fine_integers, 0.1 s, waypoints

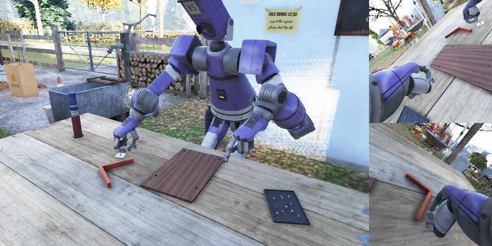R 584 -129 42, 0 0 -100, 92 -40 0, 0, tips 17 37 106, 18 58 108, 6 44 70, -10 41 64. L 462 300 100, -1 1 -100, -94 34 1, 0, tips 33 -78 94, 28 -110 121, 5 -40 64, -10 -38 59. Base. Camera 1187 572 498, -77 -54 -35, -57 82 0
58418,-12861,4198,-26230,-17233,53,0,1740,3653,10608,1834,5801,10770,647,4373,7029,-1031,4085,6390,46178,29993,10026,17962,-25696,-186,0,3278,-7752,9429,2834,-10985,12122,540,-4042,6387,-1005,-3762,5869,0,0,0

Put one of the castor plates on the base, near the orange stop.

57169,-16141,4698,-28009,-14151,47,450,1799,3263,10635,1794,6084,10781,648,4371,7196,-1031,3989,6583,46266,29895,10038,17986,-25583,-346,0,3282,-7756,9422,2772,-10950,12160,552,-4066,6360,-1028,-3796,5928,18,-18,0
